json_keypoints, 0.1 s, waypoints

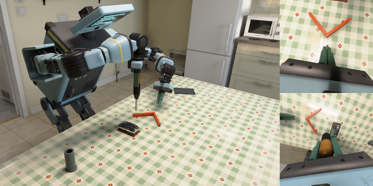R 493 -19 1009, 0 0 -100, 50 -87 0, 34. L 504 198 817, 8 -54 -83, -99 2 -11, 2. Base. Camera 1109 -866 1429, -52 74 -41, 81 59 3
{"right": {"points": [493.5, -19.1, 1128.9, 479.6, 4.2, 1008.8, 506.7, -42.8, 1008.9]}, "left": {"points": [493.8, 263.5, 917.1, 492.9, 198.4, 815.7, 514.4, 197.9, 818.2]}, "base": [0.0, 0.0, 0.000]}

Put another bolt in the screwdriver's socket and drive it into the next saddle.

{"right": {"points": [493.3, -19.4, 1129.9, 488.0, -10.9, 1009.9, 498.0, -28.3, 1009.9]}, "left": {"points": [488.3, 205.3, 904.1, 486.4, 121.7, 817.5, 506.3, 122.3, 818.7]}, "base": [-0.2, -0.2, 0.000]}
